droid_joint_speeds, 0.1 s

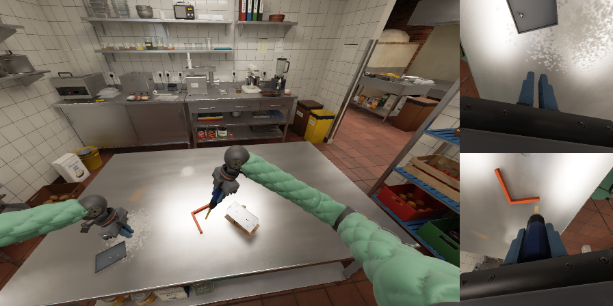R joints 43 32 -49 129 68 -100 138, 565 -9 1024, 0 36 -93, -87 -45 -18, 32. L joints 79 77 -109 123 83 -55 134, 546 384 857, 0 -27 -96, 100 0 0, 9. Torso joints 761. Camera 149 -7 1537, 81 -11 -58, -13 -99 0

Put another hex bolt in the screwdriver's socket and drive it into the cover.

[0.45, 0.49, -0.41, 0.20, 0.24, -0.13, 0.16, 0.80, -0.02, 0.24, -0.11, 0.08, -0.54, -0.22, 0.10, 0.91, -0.026]
